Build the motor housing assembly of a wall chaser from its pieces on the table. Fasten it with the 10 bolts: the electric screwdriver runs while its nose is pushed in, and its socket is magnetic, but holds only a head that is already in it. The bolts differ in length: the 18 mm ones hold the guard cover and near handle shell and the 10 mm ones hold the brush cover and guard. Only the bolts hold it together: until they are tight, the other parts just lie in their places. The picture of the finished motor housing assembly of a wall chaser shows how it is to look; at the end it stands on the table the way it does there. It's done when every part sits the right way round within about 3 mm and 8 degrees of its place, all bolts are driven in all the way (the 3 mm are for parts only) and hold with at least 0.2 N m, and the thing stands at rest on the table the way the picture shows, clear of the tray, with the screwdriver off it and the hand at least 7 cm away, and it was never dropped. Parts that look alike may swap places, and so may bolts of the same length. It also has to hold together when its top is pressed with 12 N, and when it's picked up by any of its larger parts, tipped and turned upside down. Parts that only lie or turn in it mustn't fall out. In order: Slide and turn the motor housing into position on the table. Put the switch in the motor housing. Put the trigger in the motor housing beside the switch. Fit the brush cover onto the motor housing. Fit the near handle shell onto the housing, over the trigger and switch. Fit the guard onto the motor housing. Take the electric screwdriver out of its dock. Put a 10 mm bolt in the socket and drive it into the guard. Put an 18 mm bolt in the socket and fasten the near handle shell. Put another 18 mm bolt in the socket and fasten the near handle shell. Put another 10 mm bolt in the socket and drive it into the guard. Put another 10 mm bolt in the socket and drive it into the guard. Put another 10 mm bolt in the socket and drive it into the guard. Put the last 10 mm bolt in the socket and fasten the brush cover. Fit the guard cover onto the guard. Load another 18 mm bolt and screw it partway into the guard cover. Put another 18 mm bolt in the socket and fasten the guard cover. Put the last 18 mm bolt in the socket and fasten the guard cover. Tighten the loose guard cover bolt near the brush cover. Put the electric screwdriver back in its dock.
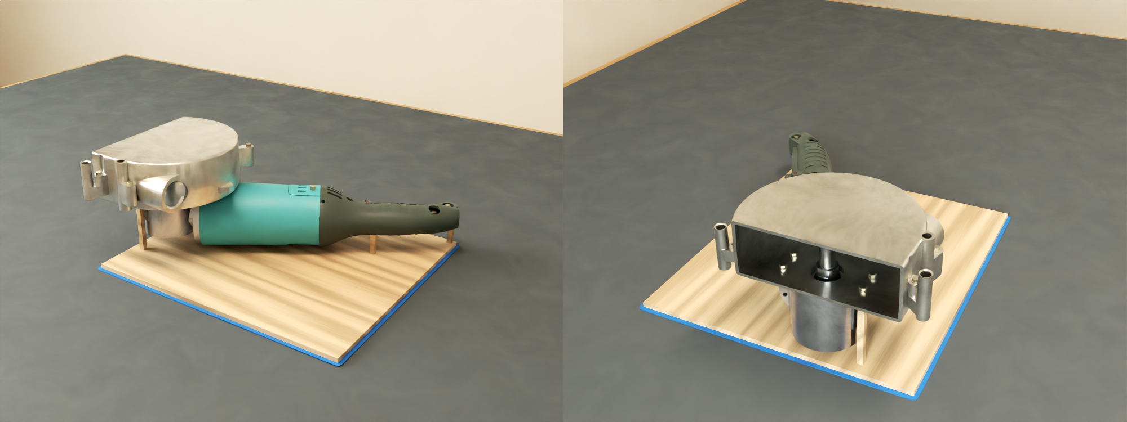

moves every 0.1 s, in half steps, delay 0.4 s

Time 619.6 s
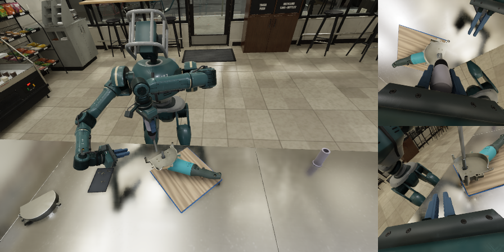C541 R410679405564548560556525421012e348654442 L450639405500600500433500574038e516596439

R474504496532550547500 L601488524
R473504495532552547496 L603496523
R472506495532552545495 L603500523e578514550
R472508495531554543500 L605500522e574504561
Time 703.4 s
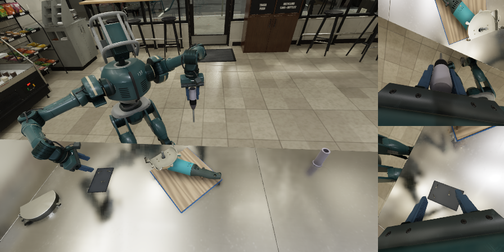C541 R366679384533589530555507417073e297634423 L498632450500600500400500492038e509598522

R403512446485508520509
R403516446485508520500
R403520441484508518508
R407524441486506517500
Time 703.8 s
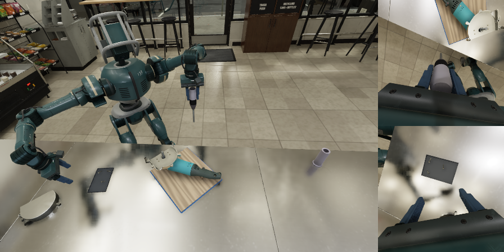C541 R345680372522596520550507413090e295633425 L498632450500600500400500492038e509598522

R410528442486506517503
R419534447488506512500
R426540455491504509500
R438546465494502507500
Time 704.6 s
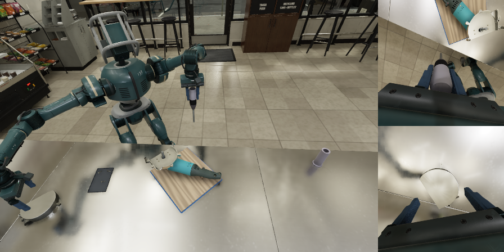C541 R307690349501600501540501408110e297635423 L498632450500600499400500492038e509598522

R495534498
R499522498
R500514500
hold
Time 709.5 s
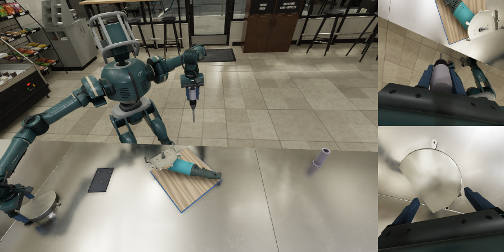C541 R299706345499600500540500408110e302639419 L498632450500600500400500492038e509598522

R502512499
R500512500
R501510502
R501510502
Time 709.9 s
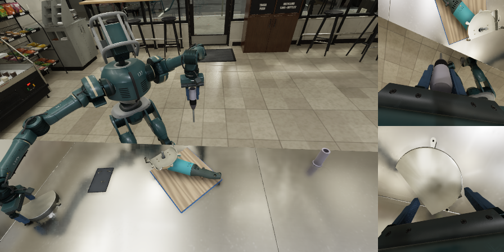C541 R299708345499600500540500408110e303640419 L498632450500600500400500492038e509598522

R500510500
R498510501
R498510501
R498508501
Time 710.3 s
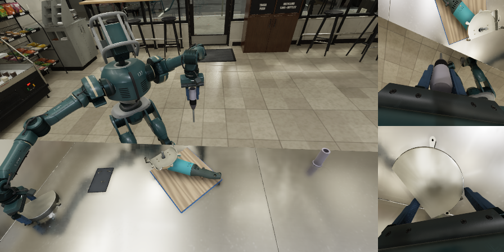C541 R300711345499600500540500408110e303641418 L498632450500600500400500492038e509598522

R500506500
R500506500
hold
hold
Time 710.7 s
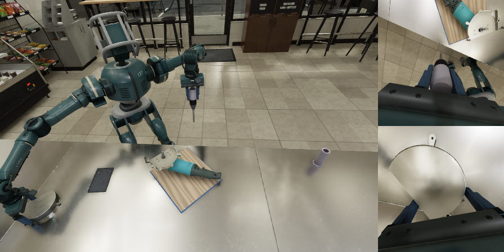C541 R299713345499600500540500408110e304642418 L498632450500600500400500492038e509598522

hold
hold
hold
R500500500500500500460
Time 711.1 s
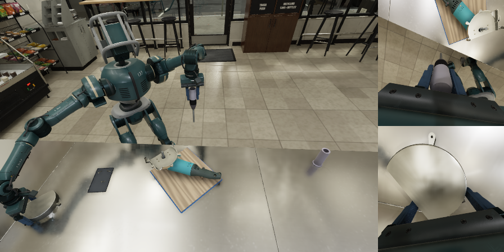C541 R299714345499600500540500408110e304642418 L498632450500600500400500492038e509598522

R500500500500500500460
R500500500500500500460
R500500500500500500490
R500500500500500500490
R500500500500500500490
hold
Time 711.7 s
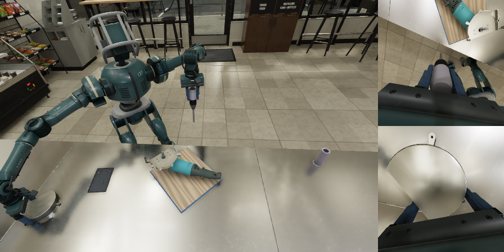C541 R299714345499600500540500408104e304642418 L498632450500600500400500492038e509598522

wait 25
R500496500
R500490500
R500480500
R500468500
R505454502
R513444505
R531438510499500498500
R550438519
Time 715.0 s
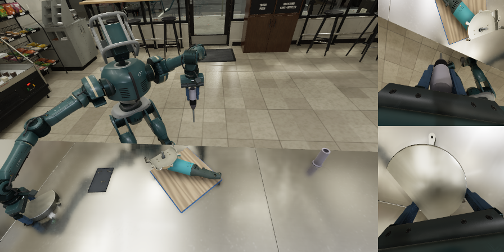C541 R300712345499600500540500408103e303642418 L498632450500600500400500492038e509598522

R572442527
R586450529
R596458533
R600464536
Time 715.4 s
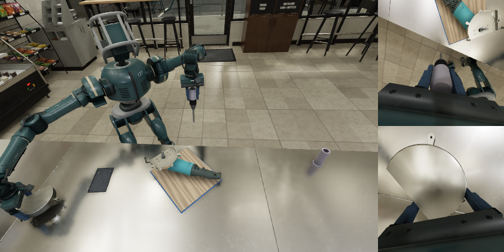C541 R303701346499600500540500408103e300638420 L498632450500600500400500492038e509598522

R600468536
R603470537
R603472537
R602470535
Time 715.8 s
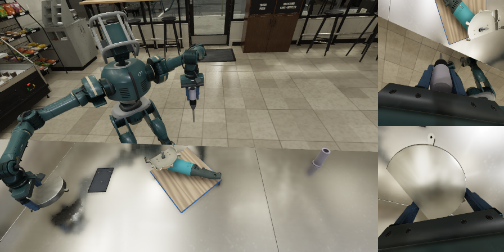C541 R320691352499600499540500408103e297634423 L498632450500600500400500492038e509598522

R604472534
R605476533
R604480534e546506466
R603484537
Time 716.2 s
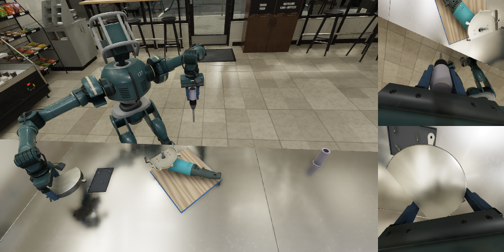C541 R341684359499600499539500408103e299635421 L498632450500600500400500492038e509598522

R603484538
R606482539
R605482538
R604486536
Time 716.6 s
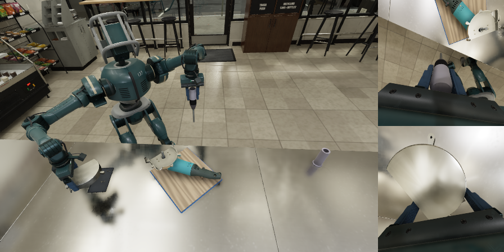C541 R363679366499600499539500408103e307637415 L498632450500600500400500492038e509598522

R605490533
R609492536e585492474
R607492537e585482479
R603492538
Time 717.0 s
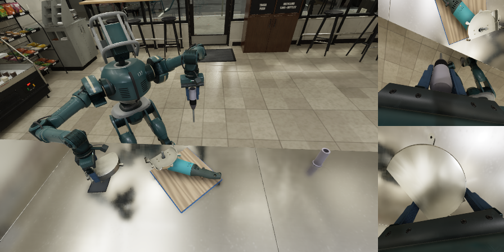C541 R385676374499600499539500408103e320639408 L498632450500600500400500492038e509598522

R602494539e588484490
R604496540e590476494 Le500498500
R603498537
R597504535
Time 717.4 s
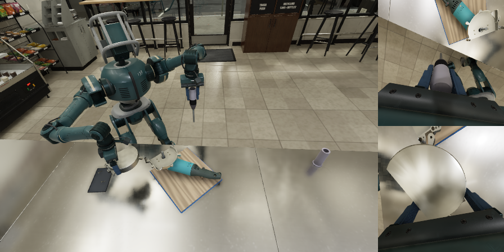C541 R408674382499600499539500408103e338638402 L498632450500600500400500492038e509598522

R590504533
R578510530
R562518524
R545524517
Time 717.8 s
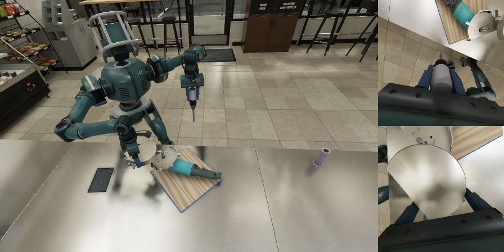C541 R429674390499600499539500408103e357635401 L498632450500600500400500492038e509599522

R527528510
R513528505
R505524502
R501516502
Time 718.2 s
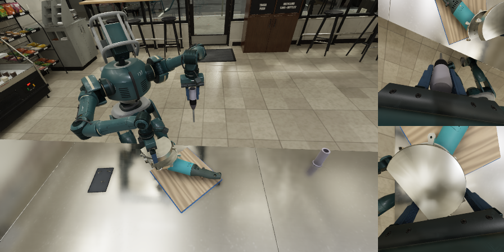C541 R446676397499600499540500408103e373635404 L498632450500600500400500492038e509598522

hold
R498500501
hold
hold
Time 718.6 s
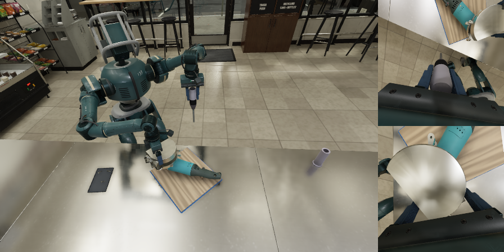C541 R450682398499600499539500408103e376637406 L498632450500600500400500492038e509598522

hold
hold
hold
hold
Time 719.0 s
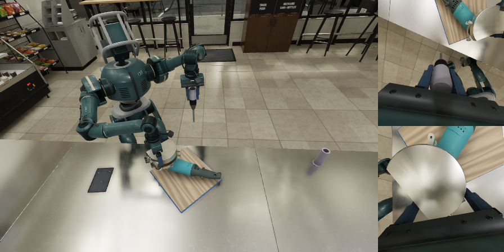C541 R450683398500600499540499408103e376638405 L498632450500600500400500492038e509598522

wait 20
R500500500500502500500
R500502500499502498500
R500506500499502498500
R500510500499502498500
R500514500
R500516500
R500514500
R500508500
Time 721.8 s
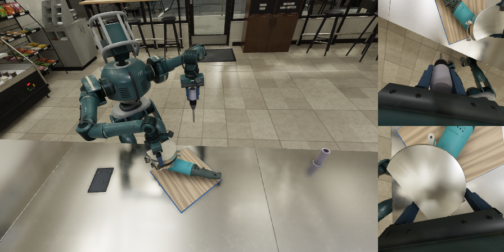C541 R450684398500600499539499408103e376638405 L498632450500600500400500492038e509598522

R500502500
hold
hold
hold
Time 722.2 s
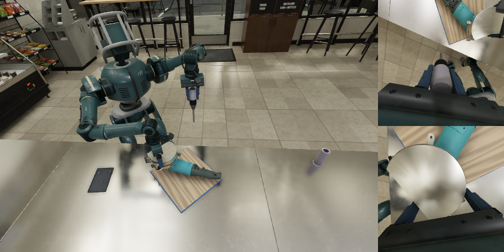C541 R450687398500600499538499407103e376640405 L498632450500600500400500492038e509598522

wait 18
R500500500499502498500
hold
R498502501
R498504501
R500504500
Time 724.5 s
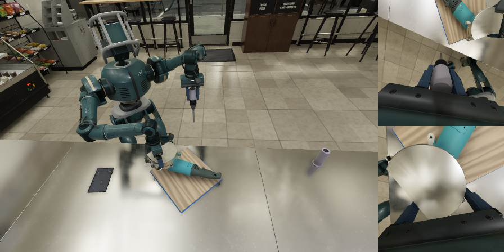C541 R450688398500600499538498407103e375640406 L498632450500600500400500492038e509598522

R500504500
R501504502
hold
R500498500
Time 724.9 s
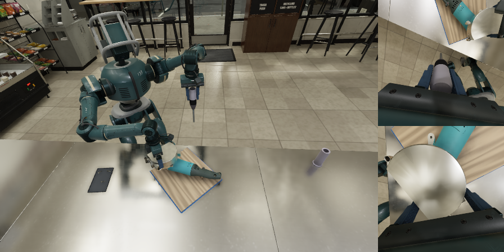C541 R450689398501600498537498407103e375641405 L498632450500600500400500492038e509598522

hold
hold
hold
hold
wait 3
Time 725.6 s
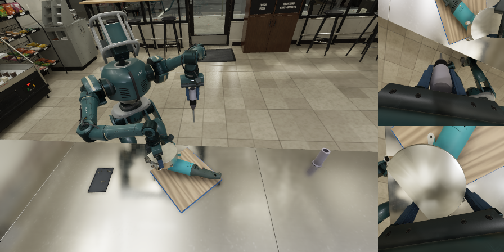C541 R450689398501600498537498407103e375641405 L498632450500600500400500492038e509598522

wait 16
R500500500500500500514
hold
hold
hold
hold
hold
hold
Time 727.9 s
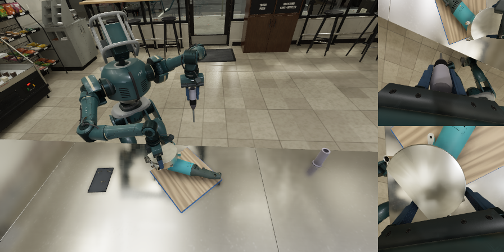C541 R450689398501600498537498407110e375641405 L498632450500600500400500492038e509598522

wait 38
R498496501
R498492501
R498482501
R498470501
R496460500
R493454499500500500489
R485454496500502500500
R476456491500506500480
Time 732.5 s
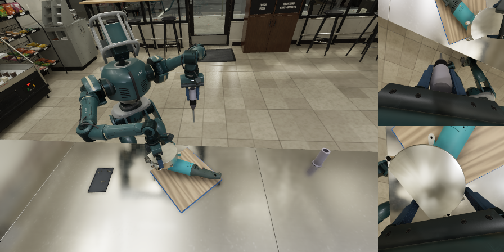C541 R450687398501600498537498407110e375640405 L498632450500600500400500492038e509598522

R466466487503508501500
R458474484503508501481
R451486479501510502500
R448494478500510500480
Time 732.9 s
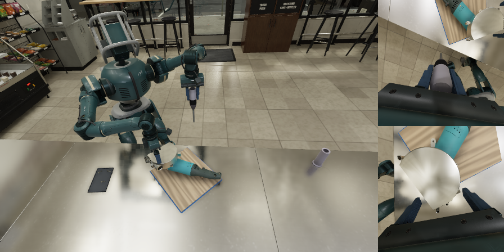C541 R448678398501600498537498407099e374636405 L498632450500600500400500492038e509598522

R446498478500510500500
R446502478501510502480
R449506479501510502500
R447508480501510502480
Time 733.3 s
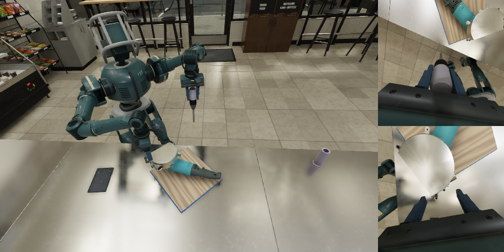C541 R440672394501600499531499405071e367634403 L498632450500600500400500492038e509598522

R446508478501510502500
R445510477500510500484
R451510479502510499500
R457510482503510501494
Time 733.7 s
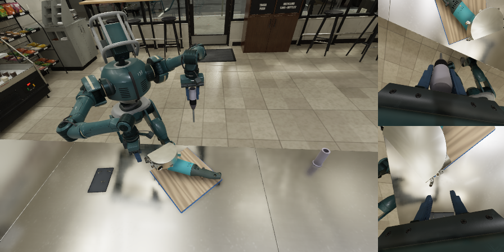C541 R429673389500600499524499403043e356634401 L498632450500600500400500492038e509598522

R467508486
R479504492500504500500
R489502496
hold
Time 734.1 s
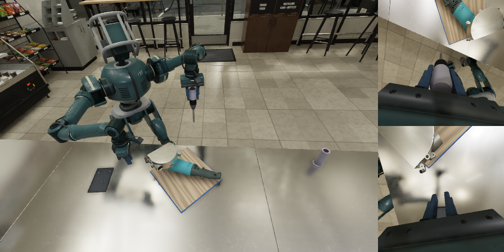C541 R418675385500600500516500401018e346636401 L498632450500600500400500492038e509598522

hold
R500500500
hold
hold
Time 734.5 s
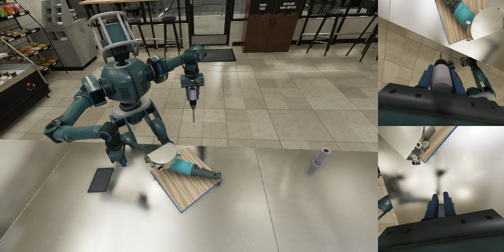C541 R413676383500600500513500401014e342636402 L498632450500600500400500492038e509598522

R500492500 L500490500
R500480500e502478499 L500478500e500480500
R500462500e500460500 L498460501e501462502
R498450501e500448500 L498448501e501448502
R498444501e500442500 L500442500e500442500
R500438500e500436500 L500436500e502436499
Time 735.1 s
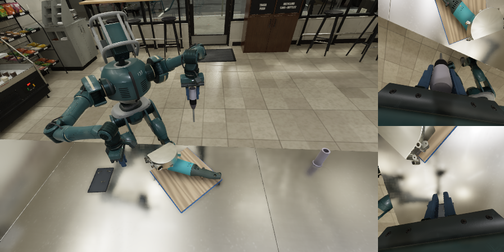C541 R413675383500600500513500401014e342636402 L498631450500600500400500492038e509598522

R500440500e502438499 L500436500e504436500
R500446500e501446502 L500442500e506440499
R498458501e501456502 L500454500e509450500
R500470500 L500468500e511464499
